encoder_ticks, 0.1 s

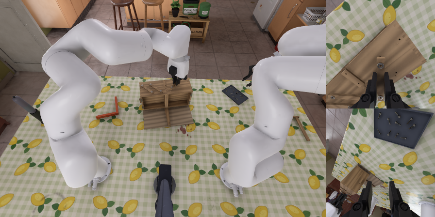R joints 25 28 -63 106 50 91 -11, 519 -445 188, 0 56 -83, -68 -61 -41, 30. L joints 47 20 -8 95 3 65 6, 491 -45 203, 1 -1 -100, -54 -84 0, 12. Camera -89 3 796, 55 2 -83, 4 -100 0
2335,2365,1326,3252,2615,3081,1925,30,2588,2280,1962,3127,2083,2783,2120,12

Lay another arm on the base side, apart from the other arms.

2305,2415,1315,3222,2600,3045,1870,30,2588,2284,1962,3124,2081,2786,2118,7
